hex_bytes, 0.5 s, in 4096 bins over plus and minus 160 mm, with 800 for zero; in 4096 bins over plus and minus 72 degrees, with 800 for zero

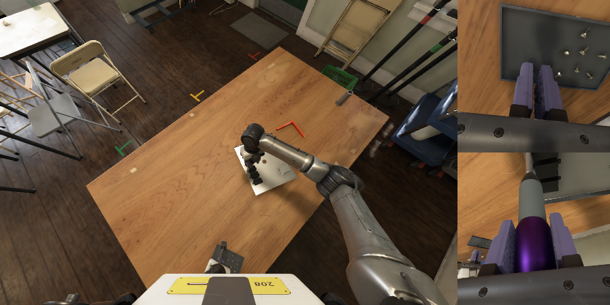R 109 685 223, 10 96 -27, 93 1 38, 36. L -43 833 -222, 2 100 5, 91 0 -41, 7. Base. Head 0 69. Camera 883, 0 93 36, 100 0 0

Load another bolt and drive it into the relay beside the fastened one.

7FC7F97FD800800800FC2800800800800800800E8C800800800800800
